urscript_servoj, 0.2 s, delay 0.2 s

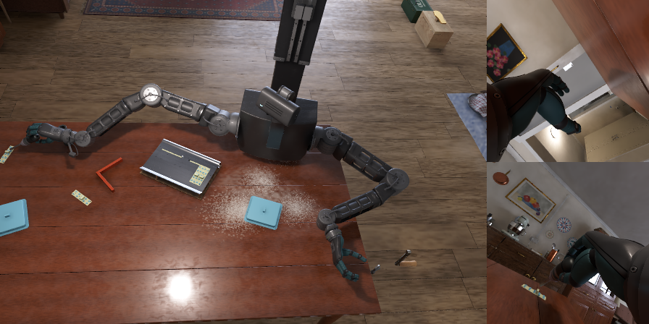R joints 32 108 -70 65 -3 -47 130, 250 -1042 137, 8 -85 -52, 6 -52 85, 28, tips 16 27 124, 21 69 125, 4 69 125, -12 66 122. L joints 80 67 -93 125 -10 -86 8, 577 390 114, 42 91 0, -91 42 0, 75, tips 15 -2 125, 21 -92 126, 4 -92 125, -12 -92 122. Torso joints 175. Base. Camera 1141 -77 1419, -60 -2 -80, -15 99 8
servoj([0.5654, 1.8876, -1.2205, 1.1265, -0.0437, -0.8152, 2.2692]) # right
rq_move(182) # right
set_thumb([0.016, 0.027, 0.124]) # right
set_index([0.021, 0.069, 0.125]) # right
set_middle([0.004, 0.069, 0.125]) # right
set_ring([-0.012, 0.066, 0.122]) # right
servoj([1.3988, 1.1760, -1.6176, 2.1754, -0.1807, -1.4992, 0.1321]) # left
rq_move(56) # left
set_thumb([0.015, -0.002, 0.125]) # left
set_index([0.021, -0.092, 0.126]) # left
set_middle([0.004, -0.092, 0.125]) # left
set_ring([-0.012, -0.092, 0.122]) # left
set_torso([0.175])
set_base([0.000, 0.000, 0.0000])

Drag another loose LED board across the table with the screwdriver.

servoj([0.5634, 1.7835, -1.1312, 0.8913, -0.0211, -0.6501, 2.1652]) # right
rq_move(221) # right
set_thumb([0.020, 0.061, 0.110]) # right
set_index([0.020, 0.044, 0.116]) # right
set_middle([0.005, 0.061, 0.122]) # right
servoj([1.3986, 1.1746, -1.6177, 2.1749, -0.1809, -1.5003, 0.1322]) # left
set_base([0.000, 0.000, 0.0003])
